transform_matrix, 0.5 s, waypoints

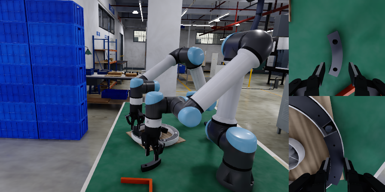R 522 63 91, 0 0 -100, 92 38 0, 28. L 427 350 75, 0 -3 -100, -69 72 -2, 49. Camera 462 1150 542, 1 -97 -23, -100 -2 3
right matrix: -0.384 0.923 0.001 0.522 0.923 0.384 0.002 0.063 0.001 0.002 -1.000 0.091; gripper: 0.028
left matrix: -0.725 -0.689 0.000 0.427 -0.689 0.725 -0.025 0.350 0.017 -0.018 -1.000 0.075; gripper: 0.049

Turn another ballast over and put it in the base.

right matrix: -0.384 0.923 0.002 0.522 0.923 0.384 0.003 0.063 0.002 0.003 -1.000 0.093; gripper: 0.018
left matrix: -0.726 -0.687 0.000 0.426 -0.687 0.726 0.003 0.349 -0.002 0.002 -1.000 0.068
